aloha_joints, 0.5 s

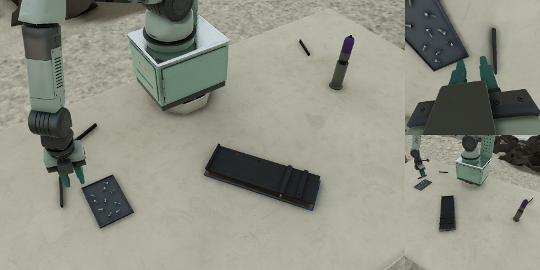R joints 74 55 12 104 -25 24 -27, 201 -454 51, -1 1 -100, -27 -96 -1, 28. Camera 944 -500 898, -59 36 -72, 53 85 -1
[1.289, 0.963, 0.210, 1.821, -0.445, 0.410, -0.476, 0.29]

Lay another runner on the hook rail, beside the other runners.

[1.365, 1.074, 0.225, 1.653, -0.452, 0.471, -0.568, 0.29]
